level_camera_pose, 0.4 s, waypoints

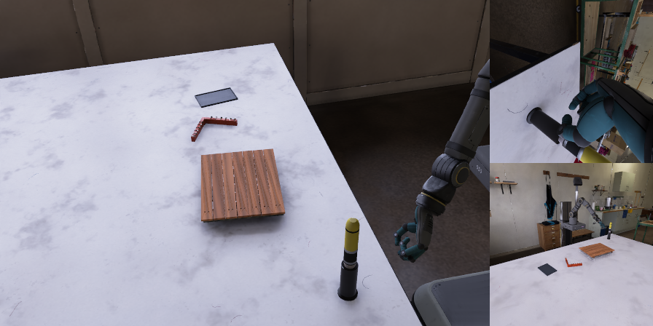R 288 918 882, -73 67 12, 7 24 -97, 4, tips 15 27 90, 15 52 92, 6 36 62. Base. Camera 1802, -4 59 80, 100 6 0
R572729470427567512507524403004t500500500i500500500m500500500 B500500500

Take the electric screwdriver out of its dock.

R561725457415544530469505405004
